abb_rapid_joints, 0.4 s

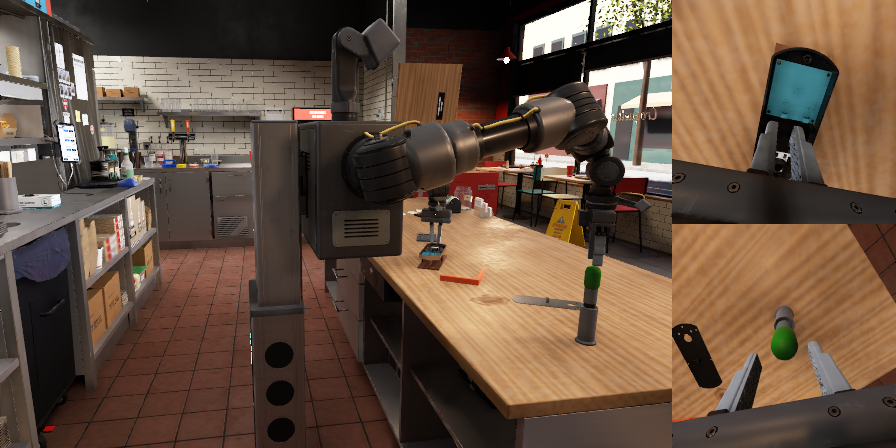R joints 107 1 -122 59 -71 30 -1, 642 -110 977, 0 0 -100, -52 -86 0, 54. L joints 91 49 -118 43 -72 19 145, 551 621 857, 0 0 -100, -85 53 0, 16. Torso joints 722. Base. Camera -178 -1043 1272, 19 96 -19, 98 -19 0
T_ROB_R: MoveAbsJ [106.8,1.2,-121.8,59.0,-71.2,30.2,-0.8], vmax, fine, tool0;
T_ROB_R: g_MoveTo 53.6;
T_ROB_L: MoveAbsJ [91.0,49.4,-117.7,43.4,-71.7,19.4,144.6], vmax, fine, tool0;
T_ROB_L: g_MoveTo 15.7;
Set_torso [722.4];
Set_base [0.0,0.0,0.0];

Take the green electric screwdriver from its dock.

T_ROB_R: MoveAbsJ [102.6,1.4,-121.8,59.0,-68.7,26.7,0.2], vmax, fine, tool0;
